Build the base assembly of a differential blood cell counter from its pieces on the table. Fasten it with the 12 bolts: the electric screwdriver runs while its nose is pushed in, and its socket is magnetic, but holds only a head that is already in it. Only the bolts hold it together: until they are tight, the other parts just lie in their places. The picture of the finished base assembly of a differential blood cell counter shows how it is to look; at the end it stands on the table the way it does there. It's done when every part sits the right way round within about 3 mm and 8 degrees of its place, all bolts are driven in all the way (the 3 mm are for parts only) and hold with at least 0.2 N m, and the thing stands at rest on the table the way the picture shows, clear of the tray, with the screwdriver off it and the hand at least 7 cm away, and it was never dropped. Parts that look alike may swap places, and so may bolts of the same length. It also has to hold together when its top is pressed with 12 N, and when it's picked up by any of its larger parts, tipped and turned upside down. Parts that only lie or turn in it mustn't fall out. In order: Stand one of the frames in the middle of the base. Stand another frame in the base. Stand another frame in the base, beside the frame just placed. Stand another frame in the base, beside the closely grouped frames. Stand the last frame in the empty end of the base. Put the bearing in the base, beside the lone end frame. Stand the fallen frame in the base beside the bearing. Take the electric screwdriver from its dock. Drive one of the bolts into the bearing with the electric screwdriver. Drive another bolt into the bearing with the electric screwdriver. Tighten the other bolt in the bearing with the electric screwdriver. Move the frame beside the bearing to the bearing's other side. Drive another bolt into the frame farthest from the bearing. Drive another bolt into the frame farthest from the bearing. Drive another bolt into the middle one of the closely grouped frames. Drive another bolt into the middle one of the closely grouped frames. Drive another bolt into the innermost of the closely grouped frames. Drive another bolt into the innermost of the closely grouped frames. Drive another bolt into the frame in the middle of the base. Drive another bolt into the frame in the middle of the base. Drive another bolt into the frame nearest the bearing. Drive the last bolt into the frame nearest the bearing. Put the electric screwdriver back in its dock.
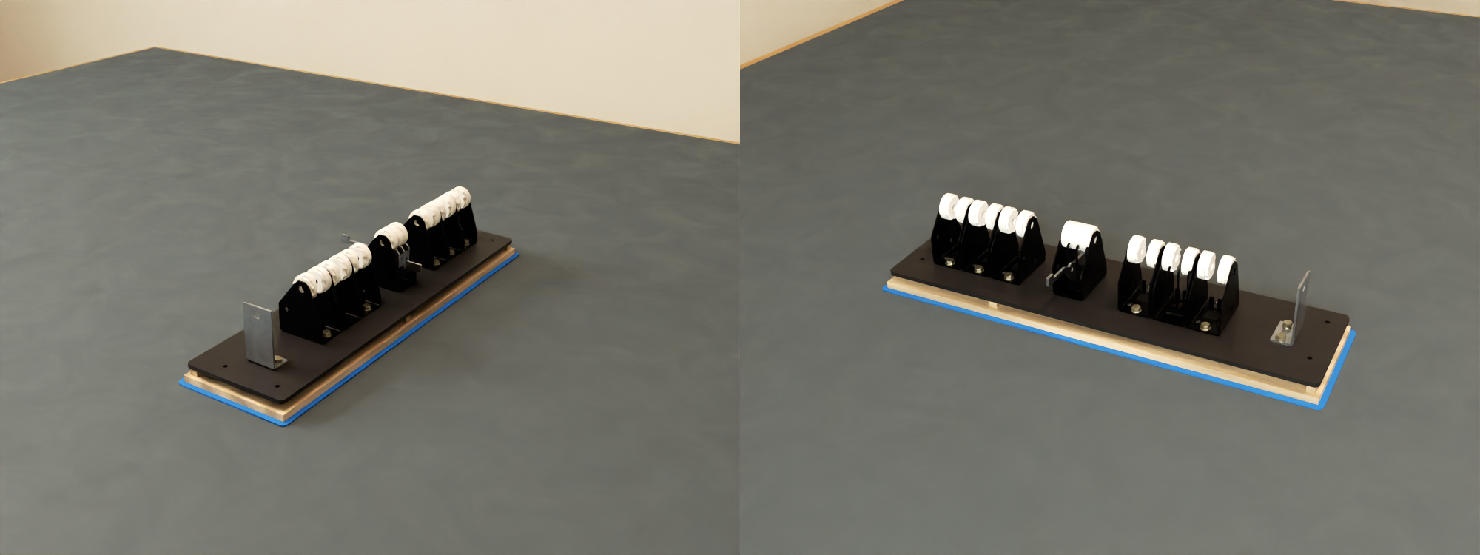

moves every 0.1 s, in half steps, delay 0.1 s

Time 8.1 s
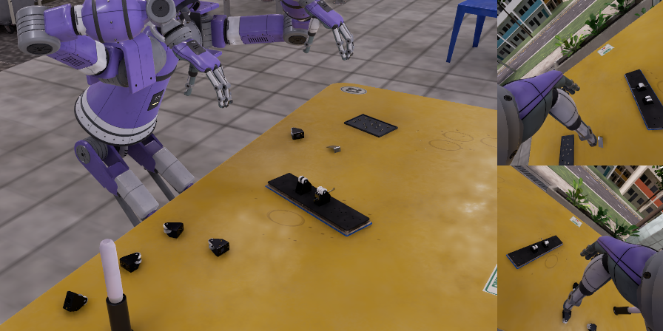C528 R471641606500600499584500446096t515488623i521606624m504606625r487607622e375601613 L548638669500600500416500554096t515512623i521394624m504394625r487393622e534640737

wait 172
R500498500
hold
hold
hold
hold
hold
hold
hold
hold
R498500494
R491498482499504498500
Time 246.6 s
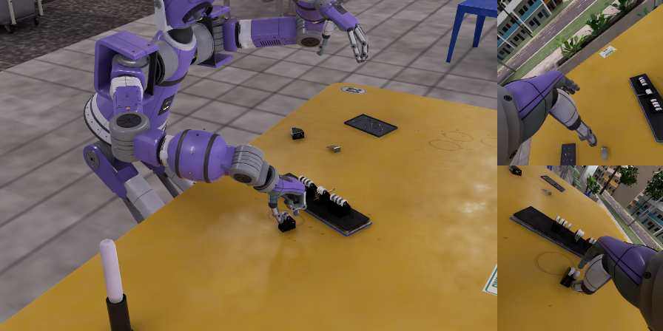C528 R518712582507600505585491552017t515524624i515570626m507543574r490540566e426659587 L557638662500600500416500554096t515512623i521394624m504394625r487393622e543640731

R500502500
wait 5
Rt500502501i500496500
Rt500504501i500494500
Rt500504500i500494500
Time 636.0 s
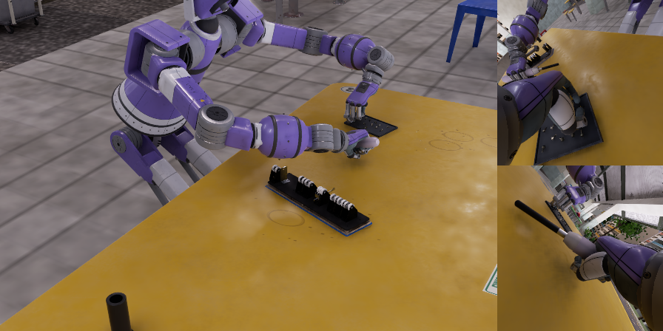C528 R579719666553584511550459576000t535564602i520538567m505537567r491534561e472673629 L581722736499600499570501572003t517466606i518440608m506456574r490460566e551673804

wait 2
L500500500
Ri501509490
hold
Rm500509492
L500502500
hold
Ri500509490 L500504500
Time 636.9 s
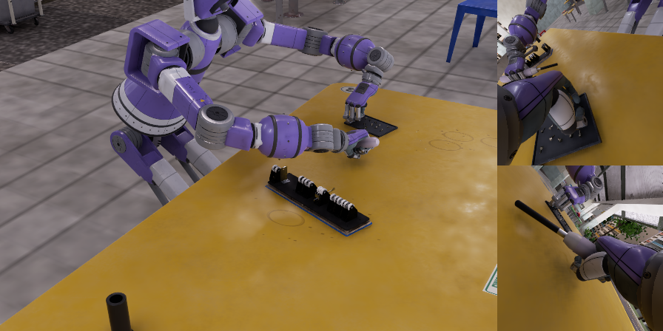C528 R579719666553584511550459576000t535564602i520538567m506537567r491534561e472673629 L581723736499600499570501572003t517466606i518440608m506456574r490460566e551673804

L500504500
L498504501
L498504501
L500500500
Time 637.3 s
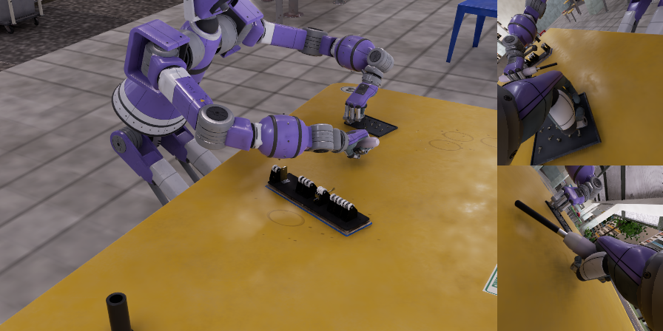C528 R579719666553584511550459576000t535564602i520538567m506537567r491534561e472673629 L581723736499600499570501572003t517466606i518440608m506456574r490460566e551673804

Rr499509491
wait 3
Rr499509492
Ri501509489
hold
Rm499509491
Li499499501
hold
L498502501500502500500
L498504501
Rm500509491
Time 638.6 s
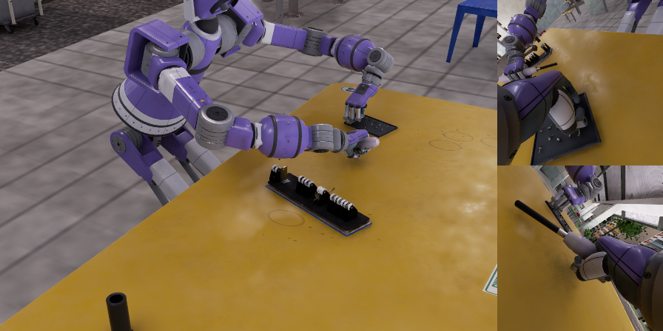C528 R579719666553584511550459576000t535564602i520538567m505537567r490534561e472673629 L581723736499600499570501571004t517467606i518440608m506456574r490460566e551674804

hold
Ri502509490
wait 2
Ri501509490
hold
Rm500509492 Lt500499500i500501500
Lt501496498i501503498m500500498r500500498
Lt501496498i501504498m500500497r500500497
Lt501496498i501504498m500500497r500500497
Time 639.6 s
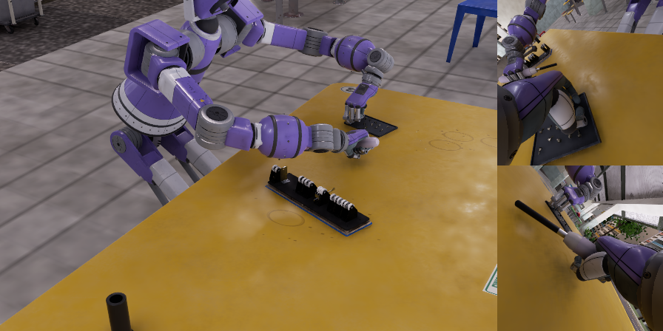C528 R579719666553584511550459576000t535564602i520538567m505537567r490534561e472673629 L581723736499600499570502571000t518464605i519442606m506456572r490460564e551674804

Lm500500497r500500497
Li500502500m500500497r500500497
Lt500499500i500502500m500500497r500500497
Lt500499500m500500497r500500497
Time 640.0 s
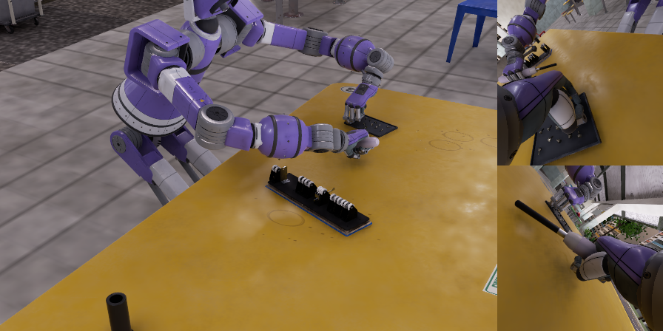C528 R579719666553584511550459576000t535564602i520538567m505537567r490534561e472673629 L580723736499600499571502571000t518461604i519444606m506456568r490460560e551674804

Ri500509490 Lm500500497r500499497
Lt500498500i500502500m500500497
Lt500499500
Lt500498500i500502500m500499498r500499499
